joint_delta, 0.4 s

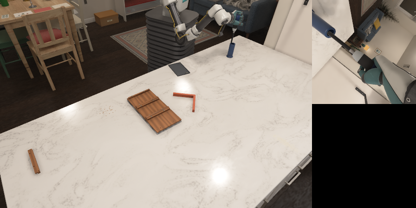R joints 36 14 113 78 -83 -125, 586 -83 272, 85 51 -15, -53 83 -17, 0, tips 37 65 102, 20 36 71, 6 35 71, -9 30 67, -23 37 54. Torso joints 276. Base. Camera 882 -1602 832, -42 62 -67, 83 55 -1

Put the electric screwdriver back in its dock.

R494437488442481479500t497507495i502509483m500510483r499511482l504501500 B500500500
